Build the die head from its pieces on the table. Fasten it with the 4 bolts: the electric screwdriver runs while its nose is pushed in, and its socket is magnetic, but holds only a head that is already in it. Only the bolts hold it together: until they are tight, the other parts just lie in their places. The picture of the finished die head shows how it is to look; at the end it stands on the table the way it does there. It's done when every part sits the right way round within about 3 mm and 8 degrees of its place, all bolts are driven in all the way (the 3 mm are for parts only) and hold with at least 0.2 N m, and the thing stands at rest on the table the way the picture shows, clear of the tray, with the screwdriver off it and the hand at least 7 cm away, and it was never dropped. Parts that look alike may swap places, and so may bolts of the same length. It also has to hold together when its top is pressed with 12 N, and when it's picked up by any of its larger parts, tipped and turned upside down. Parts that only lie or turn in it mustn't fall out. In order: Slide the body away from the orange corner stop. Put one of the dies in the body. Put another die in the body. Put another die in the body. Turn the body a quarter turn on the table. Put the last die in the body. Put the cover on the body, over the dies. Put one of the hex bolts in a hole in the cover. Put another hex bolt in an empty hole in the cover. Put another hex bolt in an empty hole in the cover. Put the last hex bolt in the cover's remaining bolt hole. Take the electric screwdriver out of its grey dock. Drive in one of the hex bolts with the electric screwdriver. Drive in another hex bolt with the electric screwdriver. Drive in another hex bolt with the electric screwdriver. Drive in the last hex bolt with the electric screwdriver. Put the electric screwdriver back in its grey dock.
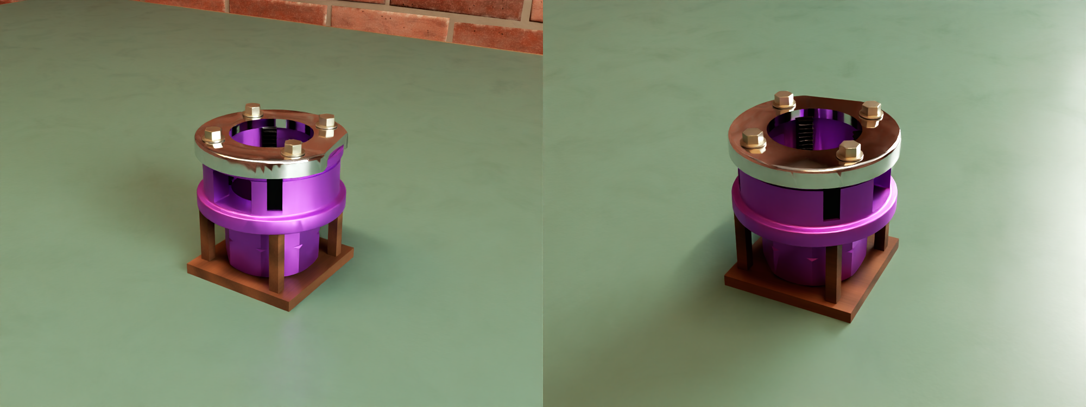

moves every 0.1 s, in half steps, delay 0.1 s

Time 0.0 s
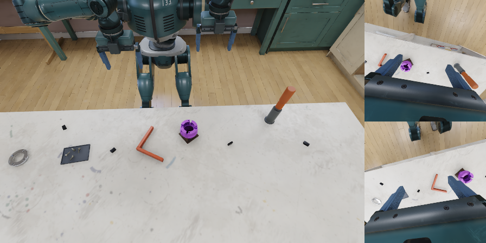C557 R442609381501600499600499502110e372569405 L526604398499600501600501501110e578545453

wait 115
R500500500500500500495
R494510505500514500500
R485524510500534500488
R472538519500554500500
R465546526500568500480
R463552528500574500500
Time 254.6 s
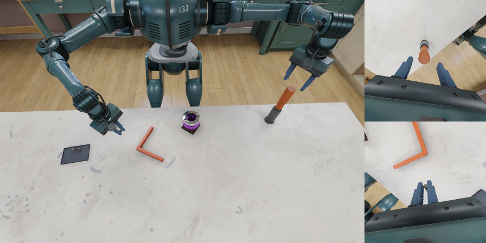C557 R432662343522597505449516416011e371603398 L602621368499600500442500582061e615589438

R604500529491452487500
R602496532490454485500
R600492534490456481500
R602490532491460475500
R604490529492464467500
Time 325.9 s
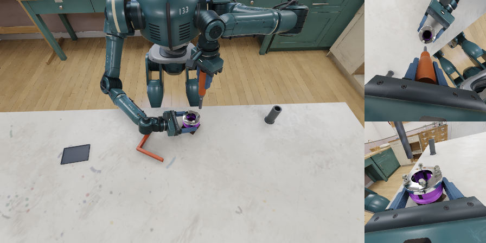C557 R507671361594523524525499403080e407655406 L516620368499600500442500582034e584575395

hold
hold
hold
hold
L495496486
L489494469
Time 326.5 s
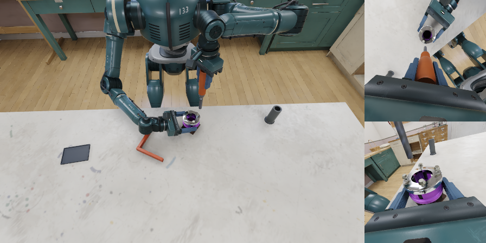C557 R507671361594523524525499403080e407655406 L516620368499600500442500582034e584575395

L489500471
L494506483
L497508492
L498506496
hold
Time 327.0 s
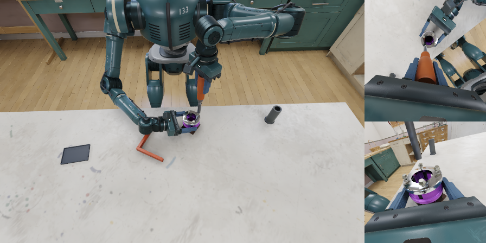C557 R507671361595523524525499403080e407655406 L514621363499600500442499582034e581576392

L500500500
L500500500
hold
hold
hold
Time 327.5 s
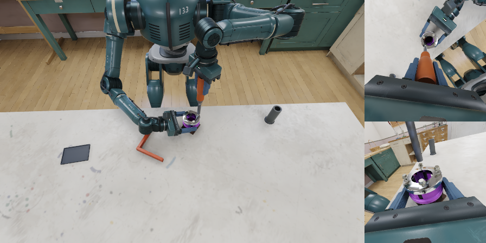C557 R507671361595523524525499403080e407655406 L513621362499600500442500582034e581576392

hold
hold
hold
hold
hold
hold
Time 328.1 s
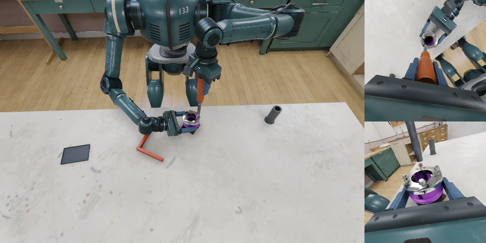C557 R507671361595523524525499403080e407655406 L513621362499600500442500582034e581576392

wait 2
L500500500
L498506502
L498510502
L500512500
L500512500
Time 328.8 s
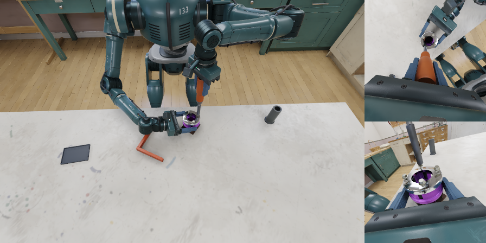C557 R507671361595523524525499403080e407655406 L513623363499600500442500582034e581577392

L500514500
L500514500
hold
L500512500
hold
L500514500
hold
L500514502
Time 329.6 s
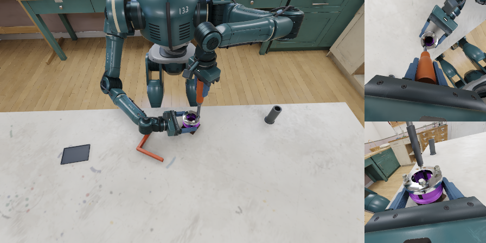C557 R507671361595523524525499403080e407655406 L513624363499600500442500582034e581577392

hold
L500516502
L498514504
hold
hold
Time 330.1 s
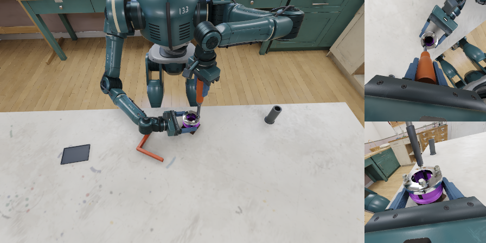C557 R507671361595523524525499403080e407655406 L513624363500600499442501582034e581577392

hold
hold
L498516502
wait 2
L500514502
hold
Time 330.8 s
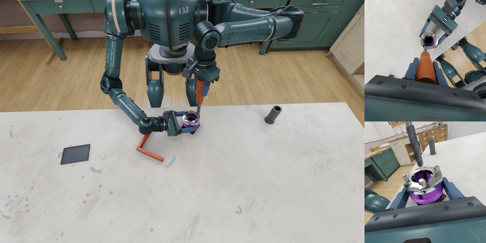C557 R507671361595523524525499403080e407655406 L513624363500600499442501582034e581577392

hold
hold
L498516504
hold
L500516502
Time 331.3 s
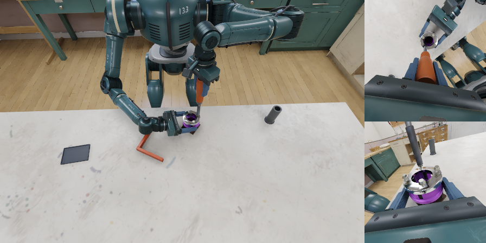C557 R507671361595523524525499403080e407655406 L513625363499600499442500582034e581577392

hold
hold
L500512500
L500514500
hold
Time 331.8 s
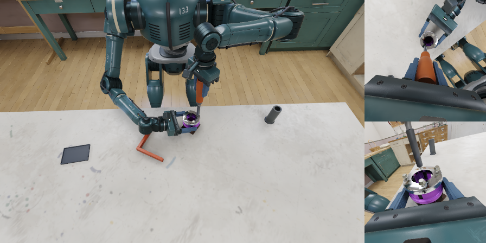C557 R507671361595523524524499403080e407655406 L513625363499600500442500582034e581578392

L500514502
hold
L500516500
hold
L500514500
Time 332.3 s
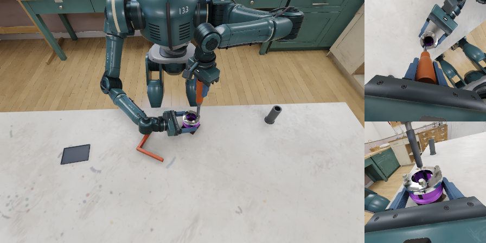C557 R507671361595523524524499403080e407655406 L513625363499600500442500582034e581578392

hold
L500514502
hold
L500514500
L500514500
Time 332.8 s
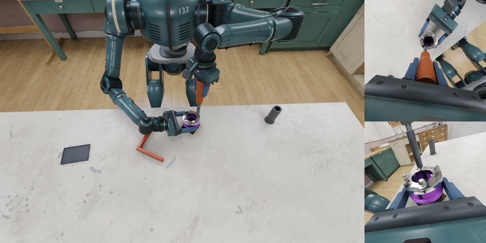C557 R507671361595523524524499403080e407655406 L513626363499600500442500582034e582578392

hold
hold
hold
hold
Le491614475
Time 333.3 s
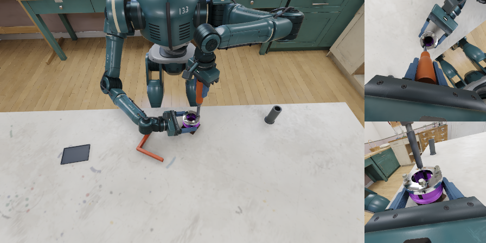C557 R507671361595523524524499403080e407655406 L513626363499600500442500582034e581578392

hold
L504514500
L502514500
hold
L500514500
